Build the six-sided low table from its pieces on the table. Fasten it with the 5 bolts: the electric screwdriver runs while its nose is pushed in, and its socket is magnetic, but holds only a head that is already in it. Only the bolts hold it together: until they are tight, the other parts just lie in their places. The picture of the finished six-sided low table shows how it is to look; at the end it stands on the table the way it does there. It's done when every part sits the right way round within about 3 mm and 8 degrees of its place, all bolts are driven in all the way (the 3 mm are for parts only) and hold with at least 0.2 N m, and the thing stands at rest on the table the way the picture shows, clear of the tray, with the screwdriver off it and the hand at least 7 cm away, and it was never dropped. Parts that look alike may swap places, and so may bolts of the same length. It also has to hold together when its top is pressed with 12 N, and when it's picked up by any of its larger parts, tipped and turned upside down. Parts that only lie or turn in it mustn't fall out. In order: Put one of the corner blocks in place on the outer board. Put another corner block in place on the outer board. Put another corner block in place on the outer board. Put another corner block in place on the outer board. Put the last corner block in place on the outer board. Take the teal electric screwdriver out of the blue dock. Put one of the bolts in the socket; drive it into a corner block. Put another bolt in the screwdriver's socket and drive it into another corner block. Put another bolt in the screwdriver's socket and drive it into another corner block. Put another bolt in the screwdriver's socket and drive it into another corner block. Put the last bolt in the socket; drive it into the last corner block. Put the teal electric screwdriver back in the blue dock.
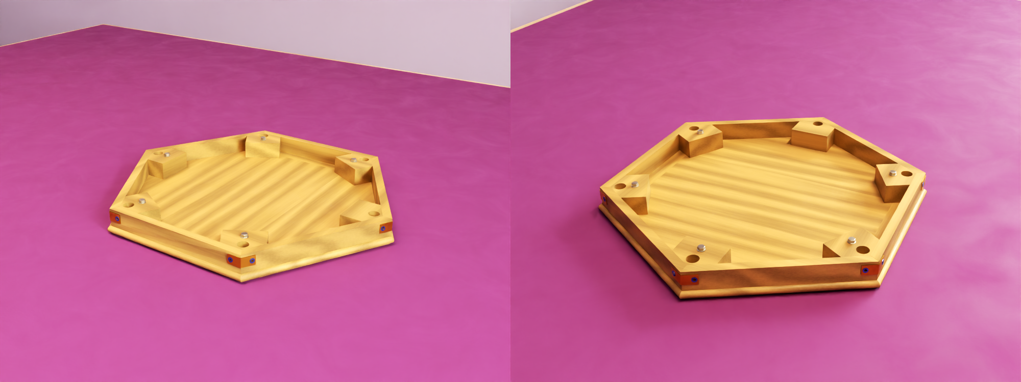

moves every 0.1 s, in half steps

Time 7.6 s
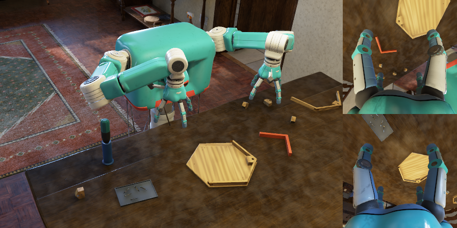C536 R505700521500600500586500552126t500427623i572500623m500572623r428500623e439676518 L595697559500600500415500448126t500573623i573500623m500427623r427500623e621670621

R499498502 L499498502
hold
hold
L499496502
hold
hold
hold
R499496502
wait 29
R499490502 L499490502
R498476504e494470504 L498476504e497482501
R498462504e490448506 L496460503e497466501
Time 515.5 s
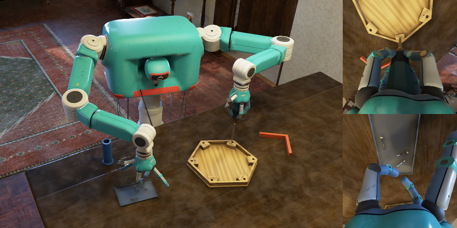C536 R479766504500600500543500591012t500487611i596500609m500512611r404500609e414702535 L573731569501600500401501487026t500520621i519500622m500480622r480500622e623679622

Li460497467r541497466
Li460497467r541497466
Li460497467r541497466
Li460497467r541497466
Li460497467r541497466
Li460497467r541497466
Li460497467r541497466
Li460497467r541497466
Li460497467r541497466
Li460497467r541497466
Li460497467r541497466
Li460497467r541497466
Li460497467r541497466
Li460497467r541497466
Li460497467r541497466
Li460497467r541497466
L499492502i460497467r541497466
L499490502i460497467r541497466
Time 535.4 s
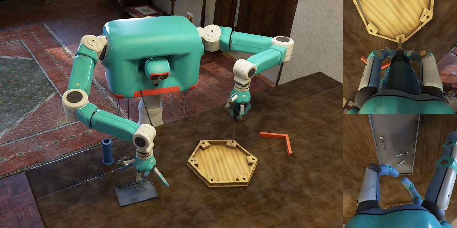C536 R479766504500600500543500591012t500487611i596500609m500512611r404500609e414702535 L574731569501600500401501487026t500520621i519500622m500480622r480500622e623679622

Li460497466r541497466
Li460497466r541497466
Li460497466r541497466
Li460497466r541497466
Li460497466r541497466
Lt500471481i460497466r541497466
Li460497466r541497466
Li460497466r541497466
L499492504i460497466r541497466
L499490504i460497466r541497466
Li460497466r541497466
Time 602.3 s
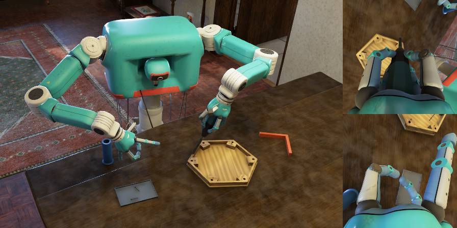C536 R474749523559579516490526404008t500489610i594500610m500510609r406500610e377708547 L540718525473596500404473488026t500520621i519500622m500480622r480500622e596678587

R500468485548572529500i503500497 L544514436495552440500i460496466r541496465
R501476484546574528500i501500499m500502501r499500499 L531526451494538457500i460496466r541496465
R500482485544574527500 L519536470495524474500i460496466r541496465
R502484486542576529500i503500498 L510538488i460496466m500542465r541496466
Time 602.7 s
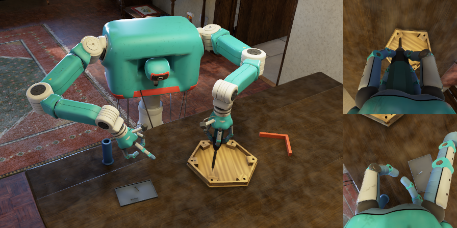C536 R474744519550586514436547439011t500488611i594500610m500512611r404500608e381701543 L547725515500600501401500513026t500520621i519500622m500480622r480500622e582674578

R500486485538578528500 L502530499499502496500i460496466r541496466
R498492487536578525500i501500499 L499514502i460496466r541496466
R498496487534580525500 Li460496466r541496465
R500498487531582524500 Li460496465r541496465
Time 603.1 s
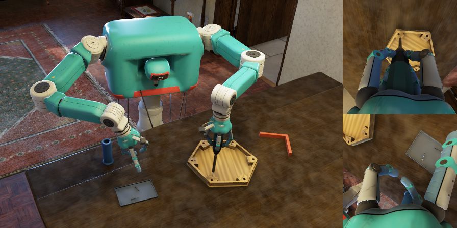C536 R473744515540591511408540500012t500488611i596500609m500512611r404500608e386697540 L547728515501600501401501513026t500520621i519500622m500480622r480500622e582676578

R500500485529584523500 Li460496465r541496465
R500504485529584523500 Li460496465r541496465
R498506485527584522500 Li460496466r541496465
R498510485523584521500e524486490 Li460496466r541496465
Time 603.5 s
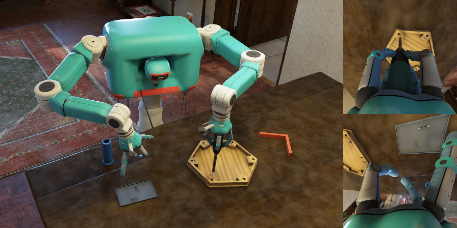C536 R473745512530595508424518563012t500488611i596500609m500512611r404500608e391695538 L547729515501600501401501513026t500520621i519500622m500480622r480500622e582676578

R500516485519586520500 Li460496466r541496465
R500518485517586522500 Li460496465r541496465
R498522485515588521500 Li460496465r541496465
R501526484511588518500 Li460496466r541496465
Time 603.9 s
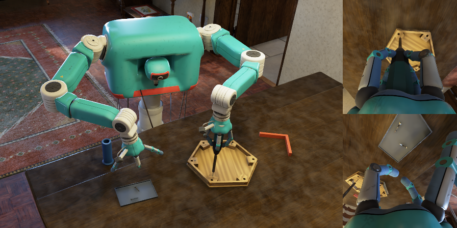C536 R473750508520598505470501595012t500488611i596500609m500512611r404500608e396693536 L547729515501600501401501513026t500520621i519500622m500480622r480500622e582676578

R500532485509588517500 Li460496466r541496465
R500538487508590517500 Li460496466r541496465
R500540487504588516500 Li460496466r541496465
R500540487502580515500 Li460496466r541496465
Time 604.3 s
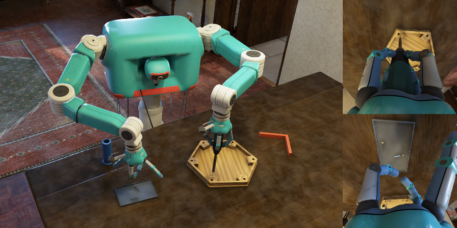C536 R473760504508600500543496590012t500488611i596500609m500512611r404500608e403697535 L547729515501600501401501513026t500520621i519500622m500480622r480500622e582676578

R499536489502572513500 Li460496466r541496465
R500528494502558509500 Li460496466r541496465
R499520496500542508500 Li460496466r541496465
R499508498499522504500 Li460496466r541496465
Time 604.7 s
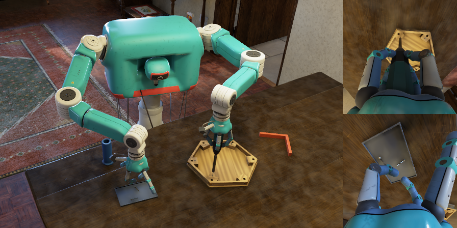C536 R472766502500600500574500567012t500488611i596500609m500512611r404500608e408700535 L547728515501600501401501513026t500520621i519500622m500480622r480500622e582676578

Li460496466r541496465
R500496500500500500500 Li460496466r541496465
Li460496466r541496465
R499496502 Li460496466r541496465
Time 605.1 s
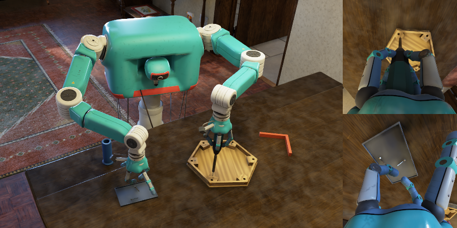C536 R473766502501600500575500566012t500488611i596500609m500512611r404500608e409700535 L547728515501600501401501513026t500520621i519500622m500480622r480500622e582676578

Li460496466r541496465
Li460496466r541496465
Li460496466r541496465
Li460496466r541496465
Li460496466r541496465
Li460496466r541496465
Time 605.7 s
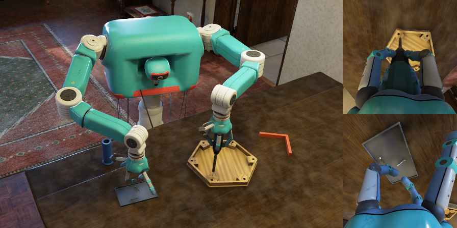C536 R472766502501600500575500566012t500488611i596500609m500512611r404500608e409700535 L547729515501600501401501513026t500520621i519500622m500480622r480500622e582676578

Li460496466r541496465
Li460496466r541496465
Li460496466r541496465
Li460496466r541496465
Li460496466r541496465
Li460496466r541496465
Li460496466r541496465
Li460496466r541496465
Li460496466r541496465
Li460496466r541496465
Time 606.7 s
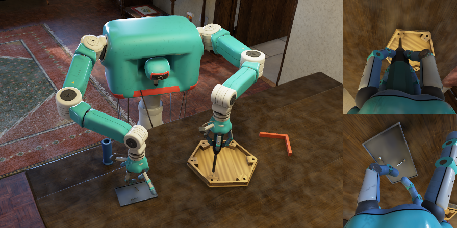C536 R472766502501600500575500566012t500488611i596500609m500512611r404500608e409700535 L547728515501600501401501513026t500520621i519500622m500480622r480500622e582676578

Li460496466r541496465
Li460496466r541496465
Li460496466r541496465
Li460496466r541496465
Li460496466r541496465
Li460496466r541496465
Li460496466r541496465
Li460496466r541496465
Li460496466r541496465
Li460496466r541496465
Li460496466r541496465
Li460496466r541496465
Li460496466r541496465
Li460496466r541496465
Li460496466r541496465
Li460496466r541496465
Li460496466r541496465
Li460496466r541496465
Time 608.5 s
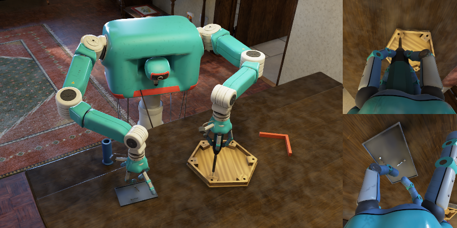C536 R472766502501600500575500566012t500488611i596500609m500512611r404500608e409700535 L547728515501600501401501513026t500520621i519500622m500480622r480500622e582676578

Li460496466r541496465
Li460496466r541496465
Li460496466r541496465
Li460496466r541496465
Li460496466r541496465
Li460496466r541496465
Li460496466r541496465
Li460496466r541496465
Li460496466r541496465
Li460496466r541496465
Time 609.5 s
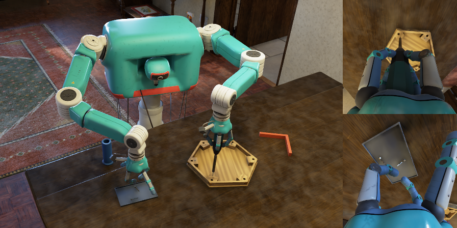C536 R472766502501600500575500566012t500488611i596500609m500512611r404500608e409700535 L547728515501600501401501513026t500520621i519500622m500480622r480500622e582676578

Li460496466r541496465
Li460496466r541496465
Li460496466r541496465
Li460496466r541496465
Li460496466r541496465
Li460496466r541496465
Li460496466r541496465
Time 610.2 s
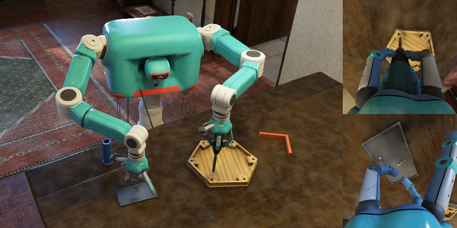C536 R472766502501600500575500566012t500488611i596500609m500512611r404500608e409700535 L547728515501600501401501513026t500520621i519500622m500480622r480500622e582676578

Li460496466r541496465
Li460496466r541496465
Li460496466r541496465
Li460496466r541496465
Li460496466r541496465
Li460496466r541496465
Li460496466r541496465
Li460496466r541496465
Li460496466r541496465
Li460496466r541496465
Li460496466r541496465
Li460496466r541496465
Li460496466r541496465
Li460496466r541496465
Li460496466r541496465
Li460496466r541496465
Li460496466r541496465
Li460496466r541496465
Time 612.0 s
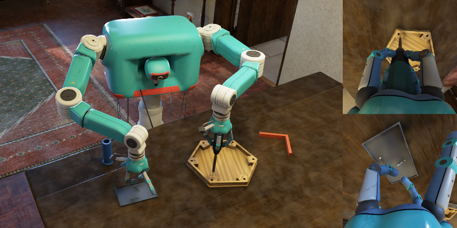C536 R472766502501600500575500566012t500488611i596500609m500512611r404500608e409700535 L547728515501600501401501513026t500520621i519500622m500480622r480500622e582676578

Li460496466r541496465
Li460496466r541496465
Li460496466r541496465
Li460496466r541496465
Li460496466r541496465
Li460496466r541496465
Li460496466r541496465
Li460496466r541496465
L501496502i460496466r541496465
L501500502i460496466r541496465
L504502501i460496466r541496465
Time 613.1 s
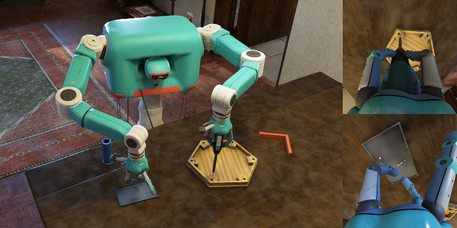C536 R472766502501600500575500566012t500488611i596500609m500512611r404500608e409700535 L547729515501600501401501513026t500520621i519500622m500480622r480500622e582677578

L502500501i460496466r541496465
L499498502i460496466r541496465
Li460496466r541496465
Li460496466r541496465
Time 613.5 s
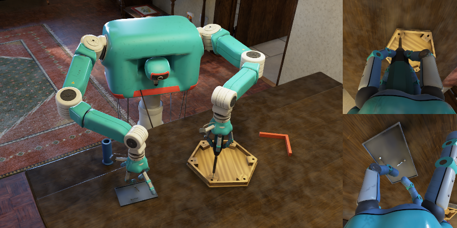C536 R472766502501600500575500566012t500488611i596500609m500512611r404500608e409700535 L548730515501600501401501513026t500520621i519500622m500480622r480500622e582677578

Li460496466r541496465
Li460496466r541496465
Li460496466r541496465
Li460496466r541496465
Li460496466r541496465
Li460496466r541496465
Li460496466r541496465
Li460496466r541496465
